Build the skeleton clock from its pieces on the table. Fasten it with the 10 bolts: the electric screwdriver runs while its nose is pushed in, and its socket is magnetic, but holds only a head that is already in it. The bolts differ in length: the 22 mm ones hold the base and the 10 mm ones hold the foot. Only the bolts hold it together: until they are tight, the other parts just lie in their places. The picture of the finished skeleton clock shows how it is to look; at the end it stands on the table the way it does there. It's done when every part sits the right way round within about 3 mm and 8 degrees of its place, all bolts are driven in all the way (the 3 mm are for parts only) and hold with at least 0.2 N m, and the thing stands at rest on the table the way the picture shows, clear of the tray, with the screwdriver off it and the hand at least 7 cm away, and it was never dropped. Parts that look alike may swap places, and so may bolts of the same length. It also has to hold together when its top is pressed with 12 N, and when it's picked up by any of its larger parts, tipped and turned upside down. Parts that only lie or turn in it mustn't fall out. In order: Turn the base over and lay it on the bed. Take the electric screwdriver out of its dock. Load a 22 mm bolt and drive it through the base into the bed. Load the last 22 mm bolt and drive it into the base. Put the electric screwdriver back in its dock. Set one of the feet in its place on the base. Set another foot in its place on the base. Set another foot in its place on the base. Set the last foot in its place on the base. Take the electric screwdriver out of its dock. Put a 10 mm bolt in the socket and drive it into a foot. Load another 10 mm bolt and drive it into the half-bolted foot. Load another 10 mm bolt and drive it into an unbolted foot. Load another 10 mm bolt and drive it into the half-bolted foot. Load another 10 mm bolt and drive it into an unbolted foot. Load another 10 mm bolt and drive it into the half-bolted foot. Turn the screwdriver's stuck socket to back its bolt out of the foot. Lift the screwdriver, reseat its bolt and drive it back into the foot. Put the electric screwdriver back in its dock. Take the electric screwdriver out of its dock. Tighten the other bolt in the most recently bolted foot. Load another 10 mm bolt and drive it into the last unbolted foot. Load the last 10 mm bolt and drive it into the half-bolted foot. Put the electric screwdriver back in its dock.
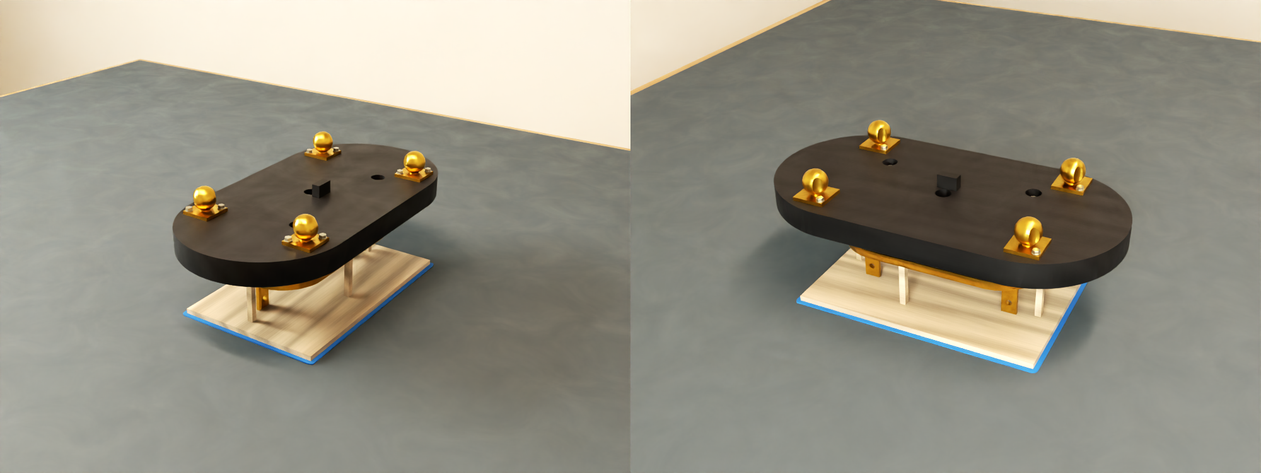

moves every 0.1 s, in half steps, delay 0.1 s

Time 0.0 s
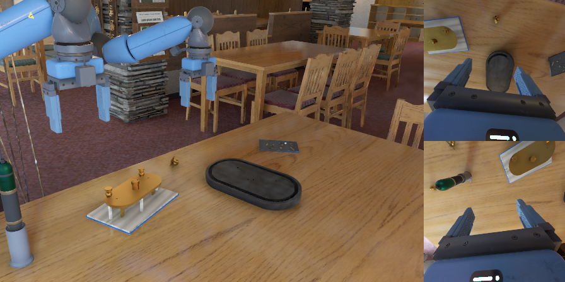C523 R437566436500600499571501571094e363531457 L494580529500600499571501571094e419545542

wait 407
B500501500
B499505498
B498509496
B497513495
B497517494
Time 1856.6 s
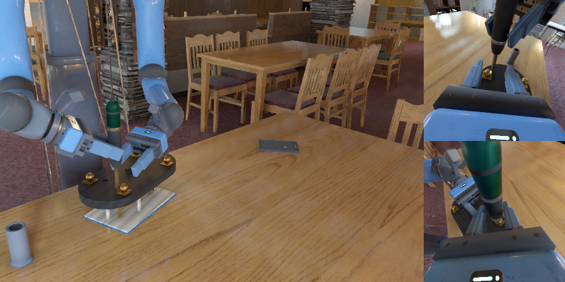C523 R450587452576551541545504411038e374569501 L451601458459529414409496542050e452574584

hold
hold
hold
hold
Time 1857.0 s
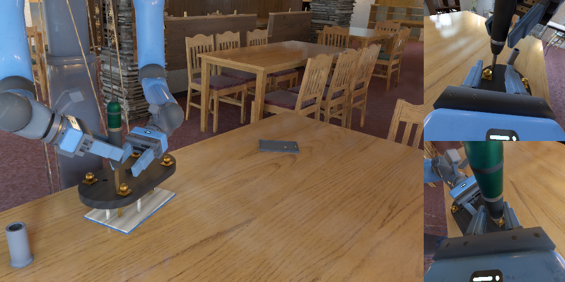C523 R450587452576551541545504411038e374569501 L451601458459529414409496542050e452574584

hold
hold
hold
hold
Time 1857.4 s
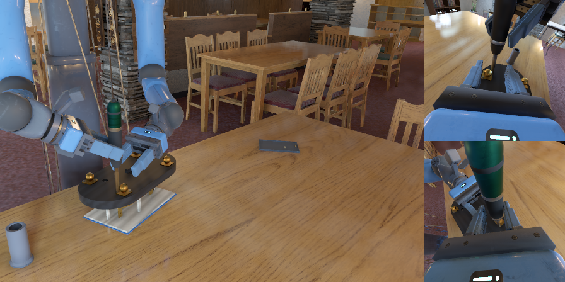C523 R450587452576551541545504411038e374569501 L451601458459529414409496542050e452574584

hold
hold
hold
hold
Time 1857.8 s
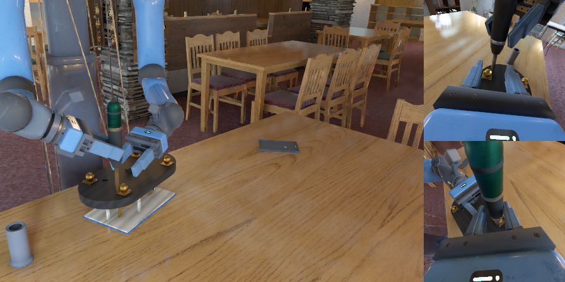C523 R450587452576551541545504411038e374569501 L451601458459529414409496542050e452574584

hold
hold
hold
hold
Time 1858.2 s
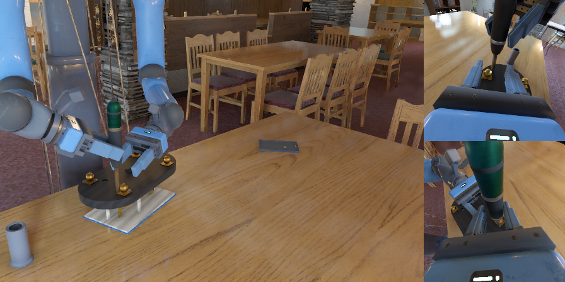C523 R450587452576551541545504411038e374569501 L451601458459529414409496542050e452574584

hold
hold
hold
hold
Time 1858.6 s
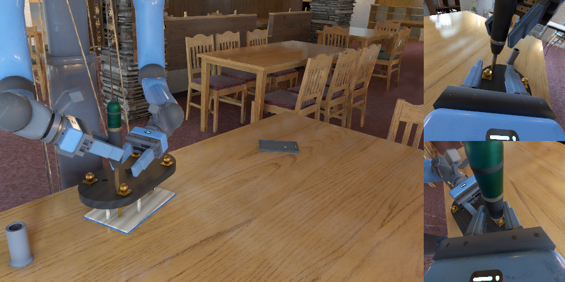C523 R450587452576551541545504411038e374569501 L451601458459529414409496542050e452574584

hold
hold
hold
hold
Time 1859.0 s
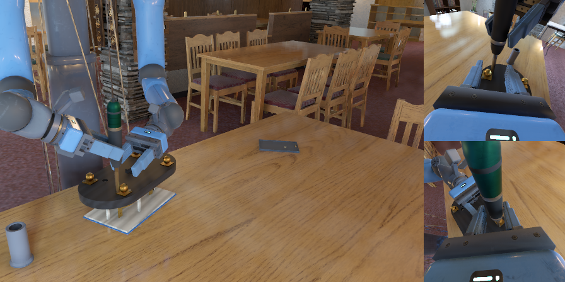C523 R450587452576551541545504411038e374569501 L451601458459529414409496542050e452574584

hold
hold
hold
hold
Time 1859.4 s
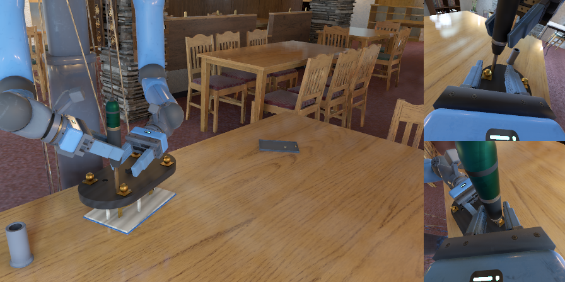C523 R450587452576551541545504411038e374569501 L451601458459529414409496542050e452574584

hold
hold
hold
hold
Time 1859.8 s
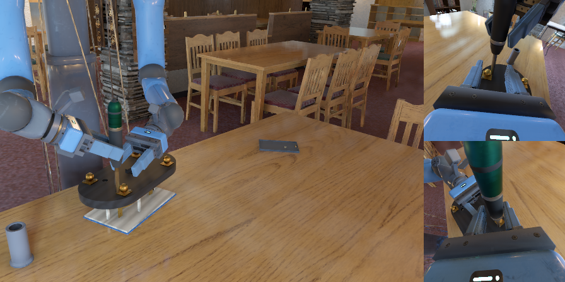C523 R450587452576551541545504411038e374569501 L451601458459529414409496542050e452574584

hold
hold
hold
hold
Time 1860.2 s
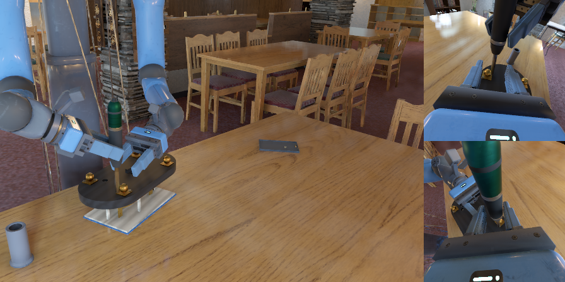C523 R450587452576551541545504411038e374569501 L451601458459529414409496542050e452574584

hold
hold
hold
hold
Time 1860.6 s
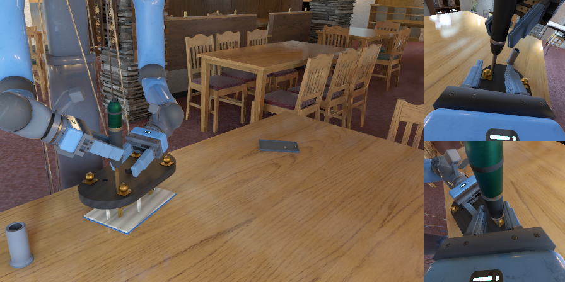C523 R450587452576551541545504411038e374569501 L451601458459529414409496542050e452574584

hold
hold
hold
hold
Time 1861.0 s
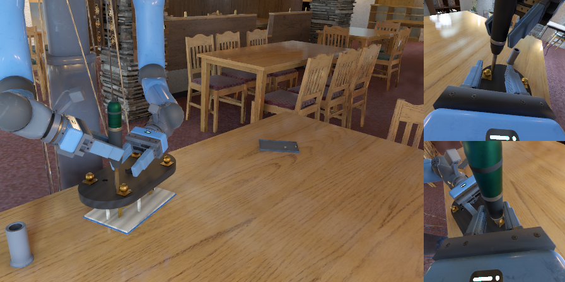C523 R450587452576551541545504411038e374569501 L451601458459529414409496542050e452574584

hold
hold
hold
hold
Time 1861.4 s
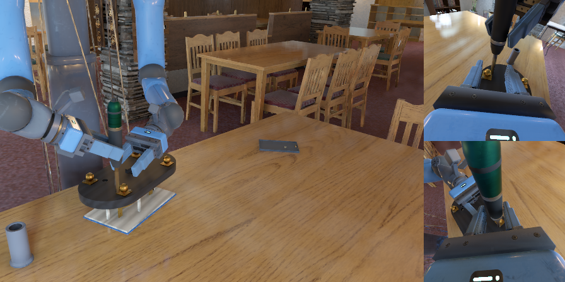C523 R450587452576551541545504411038e374569501 L451601458459529414409496542050e452574584

hold
hold
hold
R500498500500500500506
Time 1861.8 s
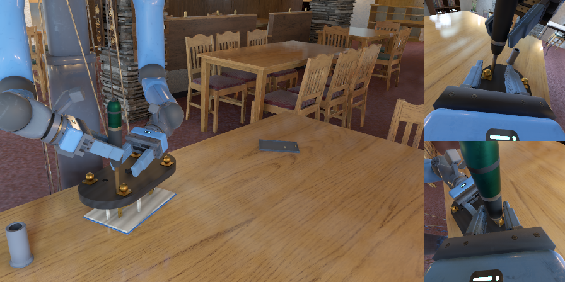C523 R450587452576551541545504411038e374569501 L451601458459529414409496542050e452574584

hold
hold
hold
hold
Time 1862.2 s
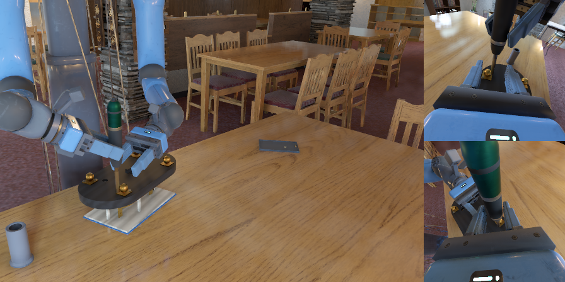C523 R450587452576551541545504411043e374569501 L451601458459529414409496542050e452574584

hold
hold
hold
hold
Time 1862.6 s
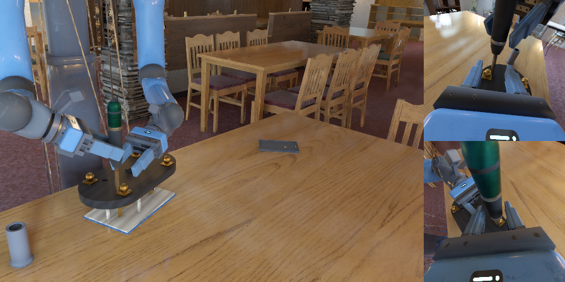C523 R450587452576551541545504411044e374569501 L451601458459529414409496542050e452574584

hold
hold
hold
hold
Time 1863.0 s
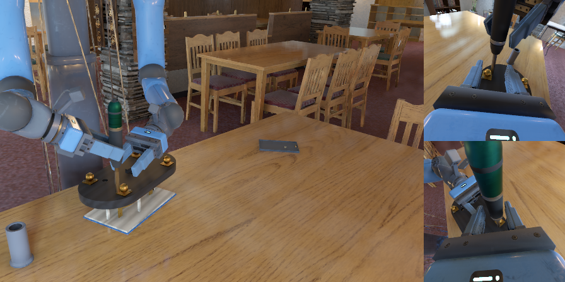C523 R450587452576551541545504411044e374569501 L451601458459529414409496542050e452574584

hold
hold
hold
hold
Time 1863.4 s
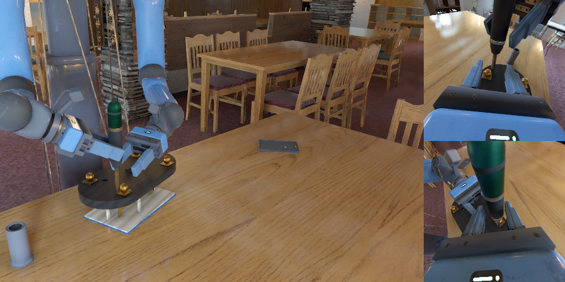C523 R450587452576551541545504411044e374569501 L451601458459529414409496542050e452574584

hold
hold
hold
hold
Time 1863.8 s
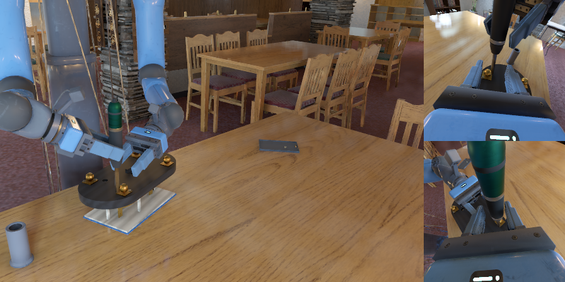C523 R450587452576551541545504411044e374569501 L451601458459529414409496542050e452574584

hold
hold
hold
hold
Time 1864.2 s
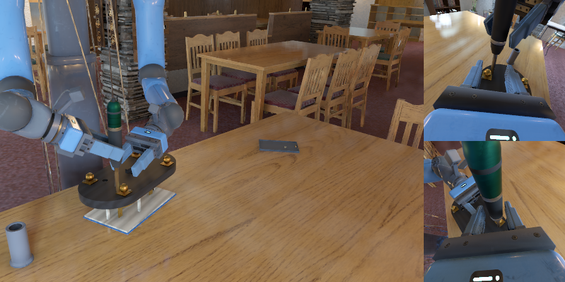C523 R450587452576551541545504411044e374569501 L451601458459529414409496542050e452574584

hold
hold
hold
hold
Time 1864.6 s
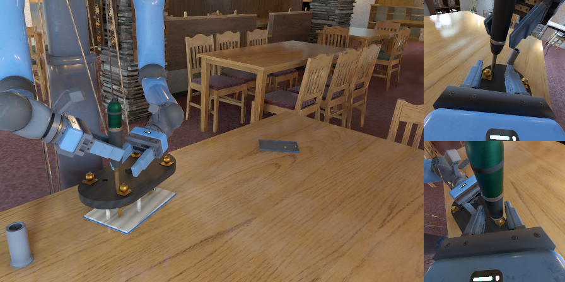C523 R450587452576551541545504411044e374569501 L451601458459529414409496542050e452574584

hold
hold
hold
hold
